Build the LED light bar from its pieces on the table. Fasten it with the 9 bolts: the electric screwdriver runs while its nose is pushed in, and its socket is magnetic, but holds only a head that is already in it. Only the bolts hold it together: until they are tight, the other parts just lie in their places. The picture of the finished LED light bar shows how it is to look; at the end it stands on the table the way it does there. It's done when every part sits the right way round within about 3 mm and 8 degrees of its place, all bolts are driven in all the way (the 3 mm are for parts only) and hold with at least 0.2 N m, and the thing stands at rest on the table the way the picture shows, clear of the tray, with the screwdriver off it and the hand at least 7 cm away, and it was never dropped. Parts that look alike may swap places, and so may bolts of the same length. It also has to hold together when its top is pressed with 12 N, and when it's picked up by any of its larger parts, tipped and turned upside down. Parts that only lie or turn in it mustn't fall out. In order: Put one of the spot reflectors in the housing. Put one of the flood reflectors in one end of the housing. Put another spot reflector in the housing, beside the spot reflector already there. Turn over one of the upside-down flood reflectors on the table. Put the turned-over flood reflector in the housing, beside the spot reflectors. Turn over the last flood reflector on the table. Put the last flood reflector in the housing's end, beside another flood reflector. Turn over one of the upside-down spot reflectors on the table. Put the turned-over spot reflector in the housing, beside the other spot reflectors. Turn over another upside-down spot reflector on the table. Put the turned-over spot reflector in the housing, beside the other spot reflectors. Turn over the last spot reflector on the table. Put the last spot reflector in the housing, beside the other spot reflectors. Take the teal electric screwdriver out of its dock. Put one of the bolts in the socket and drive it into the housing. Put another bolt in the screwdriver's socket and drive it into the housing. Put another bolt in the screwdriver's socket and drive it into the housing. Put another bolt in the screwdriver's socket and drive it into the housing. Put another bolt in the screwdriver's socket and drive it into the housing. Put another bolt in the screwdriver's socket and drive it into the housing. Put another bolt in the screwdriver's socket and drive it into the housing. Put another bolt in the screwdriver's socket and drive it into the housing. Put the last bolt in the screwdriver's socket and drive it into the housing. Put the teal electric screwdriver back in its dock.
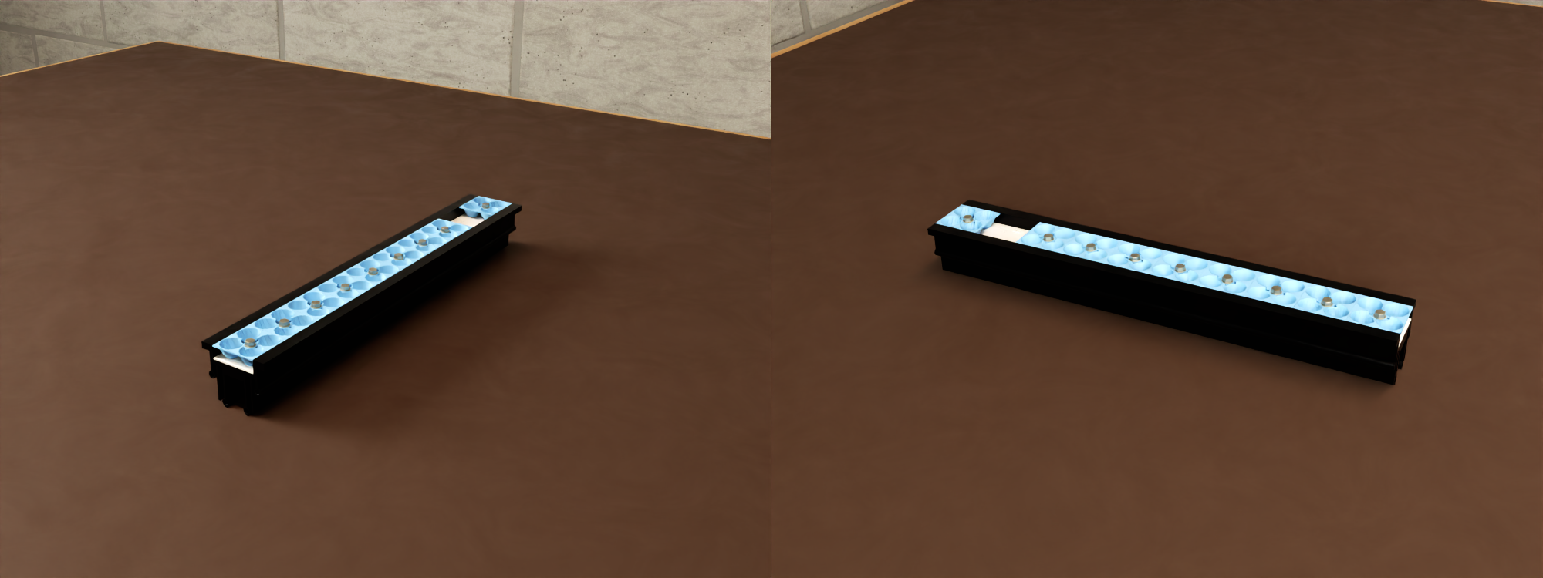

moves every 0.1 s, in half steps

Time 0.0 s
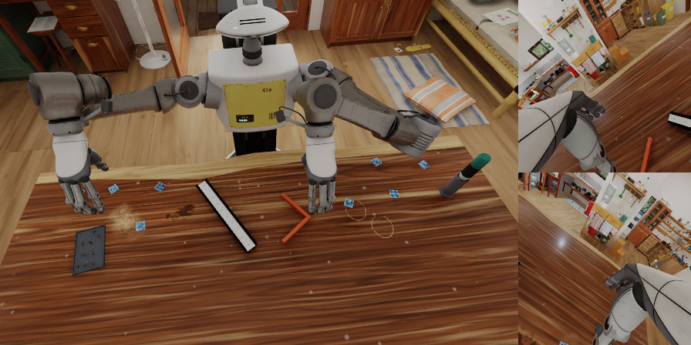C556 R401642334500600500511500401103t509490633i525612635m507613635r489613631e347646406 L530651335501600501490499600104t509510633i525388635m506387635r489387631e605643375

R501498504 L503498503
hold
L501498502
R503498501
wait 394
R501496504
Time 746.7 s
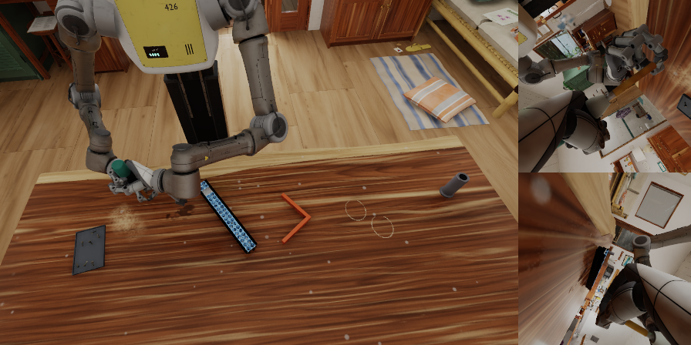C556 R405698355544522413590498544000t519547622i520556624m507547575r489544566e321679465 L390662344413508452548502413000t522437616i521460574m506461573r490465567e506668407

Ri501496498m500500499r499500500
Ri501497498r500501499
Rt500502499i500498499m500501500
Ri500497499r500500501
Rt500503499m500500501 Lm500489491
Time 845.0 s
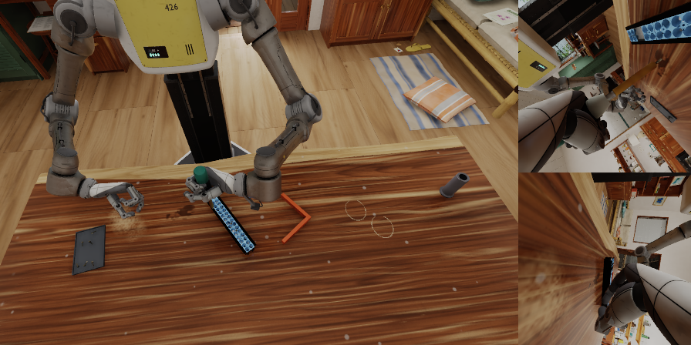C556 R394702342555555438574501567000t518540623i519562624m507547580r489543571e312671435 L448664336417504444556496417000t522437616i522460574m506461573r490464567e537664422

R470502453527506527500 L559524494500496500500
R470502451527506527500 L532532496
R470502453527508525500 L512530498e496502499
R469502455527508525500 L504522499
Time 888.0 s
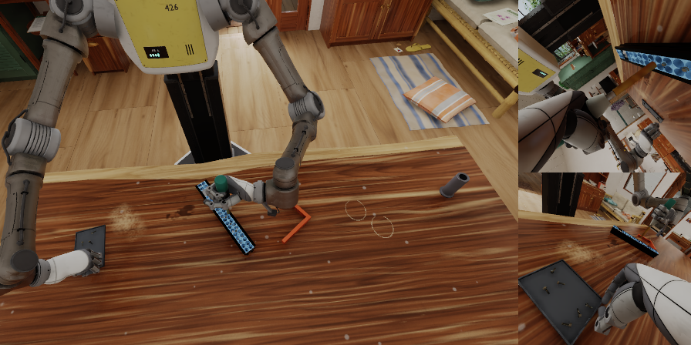C556 R365711303489599504585507551000t518540623i519562624m507547580r489543571e345636369 L458672335418503443557496418000t522437616i522460574m506461573r490464567e538665426

R499500509
R495506512500498500500 Lr499491493
R493514517
R491522519500496500500
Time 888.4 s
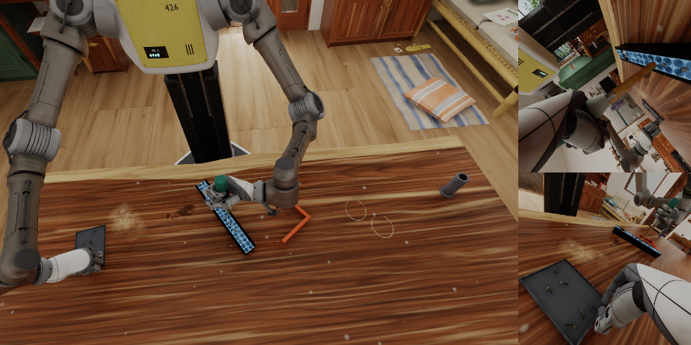C556 R364713305489599504585507552000t518540623i519562624m507547580r489543571e344637370 L458672335418503443557496418000t522437616i522460574m506461573r490464567e538665426

R491522518 Lr499491492
R493520513 Li500493487
R496512508
R500506506
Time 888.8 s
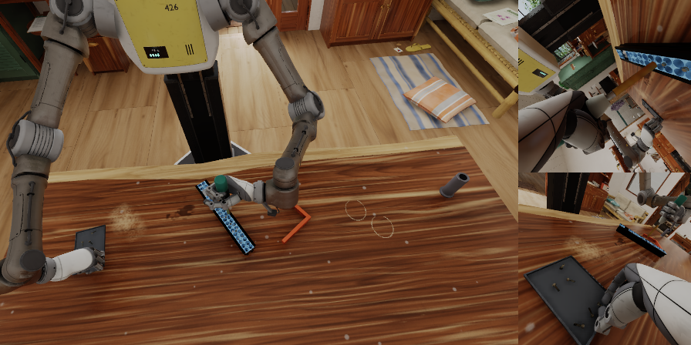C556 R363717306489599504584507553000t518540623i519562624m507547580r489543571e344639370 L458673335418503443557496418000t522437616i521460574m506461573r490464567e538665426

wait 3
Lm500490490
hold
Ri500501501
Lr500491492
hold
Lm501489491
hold
hold
R499500504
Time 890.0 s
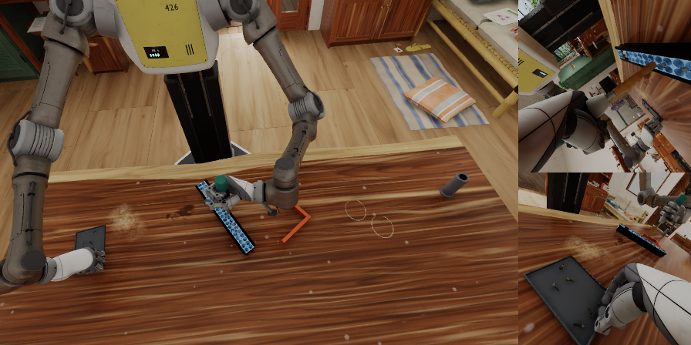C556 R363718306489599504584507553000t518540623i519561623m507547580r489543571e345639370 L458672335418503443557496418000t522437616i521460574m506461573r490464567e538665426

Ri499502502
Rt500502500i499500501
Rt501505500i500496501 Lm500489490
Rt501506500 Lr499492491
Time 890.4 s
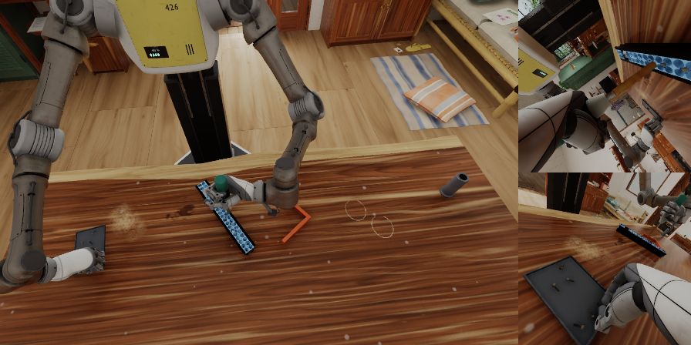C556 R363718306489599504584507553000t518542623i519559624m507547580r489543571e345639370 L458672335418503443557496418000t522437616i521460574m506461573r490464567e538665425

Rt501505500i501495500 Lm499489490
Rt500503499i500499499m499500500
Rt501504498i501497498m500500497r500501498
Rr500500497 Lm500489491
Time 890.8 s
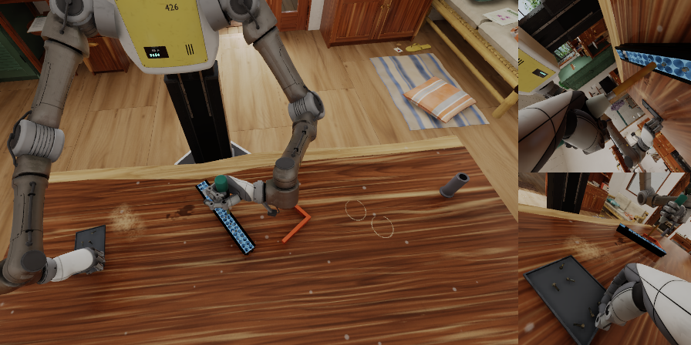C556 R363718306489599504584507553000t519545622i520557623m507547579r489544570e345639370 L458672335418503443557496418000t522437616i521460574m506461573r490464567e538665425

Rm500500496r500500497
Rm500500497r500500497 Li501493487r499491492
Rm500500497r500500497
Rm500500497r500500497
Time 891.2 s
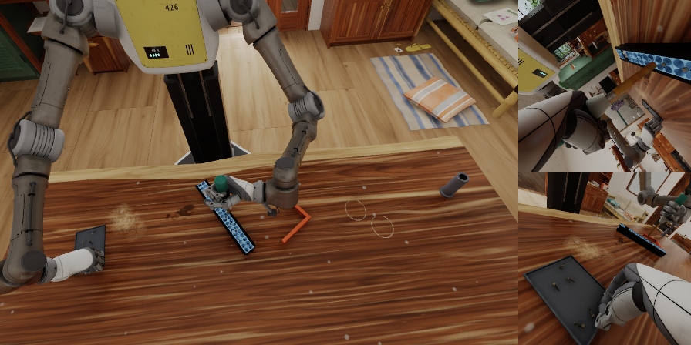C556 R363718306489599504584507553000t519545622i520557623m507547575r489544566e345639370 L458672335418503443557496418000t522437616i522460574m506461573r490464567e538665425

Rm500500497r500501497
Rm500500497
hold
hold
Re525514500
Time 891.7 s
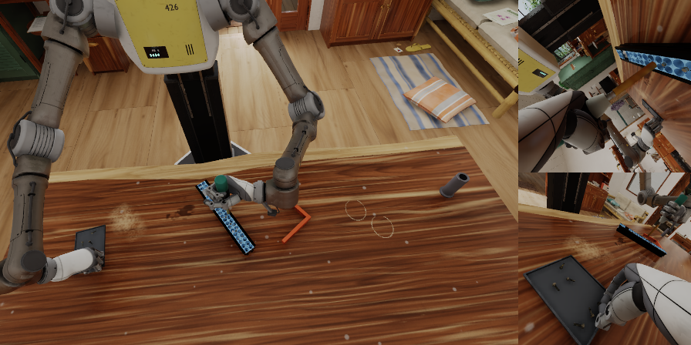C556 R363718306489599504584507553000t519545622i520557623m507547572r489545564e345639370 L458672335418503443557496418000t522437616i522460574m506461573r490464567e538665426

hold
hold
R502496506
R502492506t501504499
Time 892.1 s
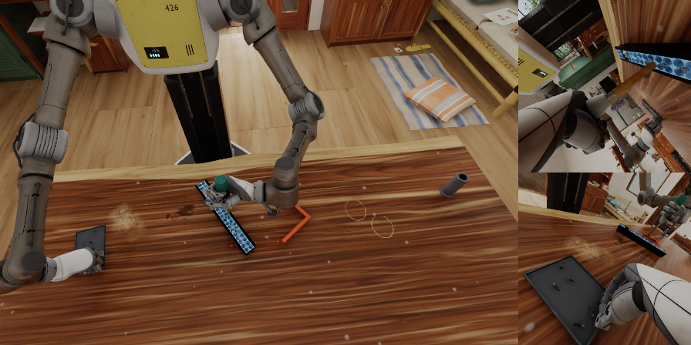C556 R363718306489599504584507553000t519545622i520557623m507547572r489545564e347642371 L458672335418503443557496418000t522437616i522460574m506461573r490464567e538665425

R500486506
R499484504
R499484504i500497499
hold
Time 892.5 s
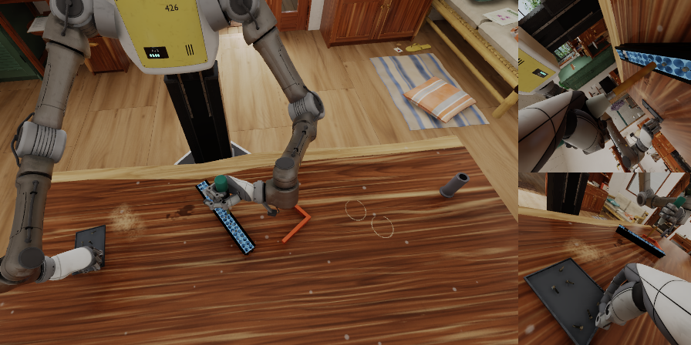C556 R363715306489599504584507553000t519546622i520557623m507547572r489545564e344642372 L458672335418503443557496418000t522437616i522460574m506461573r490464567e538665425

hold
Rm500501500 Li500493487
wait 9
Lr499491493
hold
hold
